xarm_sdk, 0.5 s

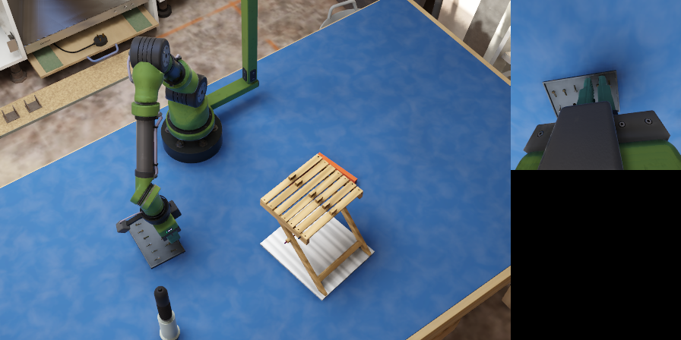R 258 -216 42, 1 21 -98, 100 -4 0, 12. Camera 1139 -574 1605, -48 33 -81, 57 82 0
arm.set_servo_cartesian([257.7, -215.9, 41.5, 179.7, -11.9, 87.8])
arm.set_gripper_position(106)

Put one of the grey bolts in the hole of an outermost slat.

arm.set_servo_cartesian([257.4, -217.0, 32.4, 179.7, -11.7, 87.8])
